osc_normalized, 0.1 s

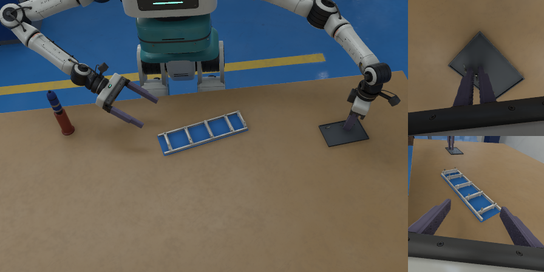R 391 -93 853, 33 85 -42, 93 -36 0, 109. L 422 611 776, -5 -11 -99, 90 -44 0, 11. Base. Camera 1350 150 1920, -62 -3 -78, 1 100 -5

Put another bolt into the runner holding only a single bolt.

[0.000, 0.000, 0.000, 0.000, 0.000, 0.000, -0.71, 0.000, 0.000, 0.000, 0.000, 0.000, 0.000, 1.00, 0.000, 0.000, 0.000]
